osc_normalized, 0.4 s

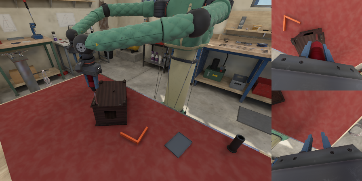R 800 -586 1042, 0 0 -100, 70 -71 0, 30. L 985 -81 1086, 0 0 -100, 34 -94 0, 37. Base. Camera 1266 453 1434, -63 -53 -56, -65 76 1

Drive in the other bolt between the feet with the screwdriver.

[0.001, 0.002, 0.001, 0.000, 0.000, 0.000, 0.45, 0.004, 0.002, -0.005, 0.000, 0.000, 0.000, 1.00, 0.000, 0.000, 0.000]
